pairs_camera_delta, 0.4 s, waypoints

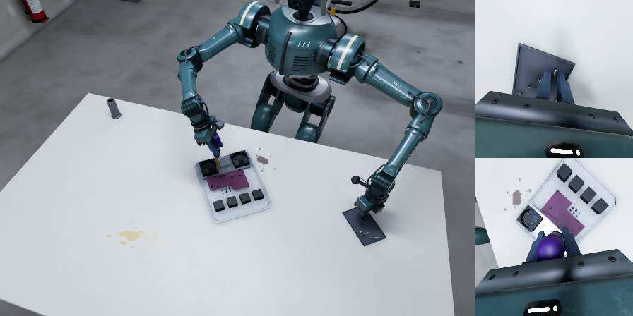R -74 -36 1259, 39 66 64, -30 75 -59, 32. L 483 211 1264, 0 62 79, 89 -36 29, 13. Base. Camera 1136, 0 -62 -78

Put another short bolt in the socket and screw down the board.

R: position x=-1 y=-4 z=+1 rotation rx=-0.4 ry=+0.1 rz=+0.0 grip=-32 | L: position x=+0 y=-2 z=+0 rotation rx=-0.5 ry=+0.0 rz=+0.0 grip=-5 | base forward=+0 left=+0 turn_left=+0.0
